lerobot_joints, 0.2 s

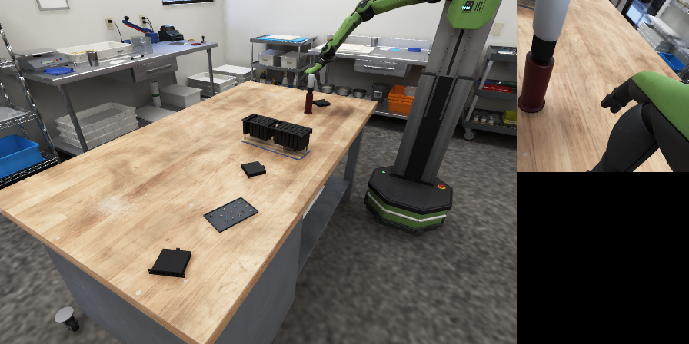R joints -47 69 63 5 105, 237 -680 108, 11 6 -99, 74 -67 5, 96, tips 15 -10 123, 24 103 125, 7 105 125, -10 40 66. Torso joints 828. Base. Camera 1877 -77 606, -73 -43 -54, -51 86 0
{"j1.pos": -46.7, "j2.pos": 69.3, "j3.pos": 62.8, "j4.pos": 4.8, "j5.pos": 105.5, "grip.pos": 100, "thumb_x.pos": 14.6, "thumb_y.pos": -10.4, "thumb_z.pos": 123.4, "index_x.pos": 23.7, "index_y.pos": 102.6, "index_z.pos": 125.4, "middle_x.pos": 6.8, "middle_y.pos": 104.5, "middle_z.pos": 125.4, "ring_x.pos": -9.9, "ring_y.pos": 40.3, "ring_z.pos": 66.1, "t1.pos": 828.0, "forward.pos": 0.0, "left.pos": 0.0, "turn_left.pos": 0.0}

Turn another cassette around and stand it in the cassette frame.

{"j1.pos": -51.7, "j2.pos": 69.9, "j3.pos": 61.8, "j4.pos": 13.8, "j5.pos": 106.6, "grip.pos": 100, "thumb_x.pos": 14.7, "thumb_y.pos": -11.3, "thumb_z.pos": 123.3, "index_x.pos": 23.7, "index_y.pos": 104.1, "index_z.pos": 125.1, "middle_x.pos": 6.8, "middle_y.pos": 105.0, "middle_z.pos": 125.3, "ring_x.pos": -9.9, "ring_y.pos": 40.2, "ring_z.pos": 65.5, "t1.pos": 828.0, "forward.pos": 0.2, "left.pos": 0.0, "turn_left.pos": 0.0}
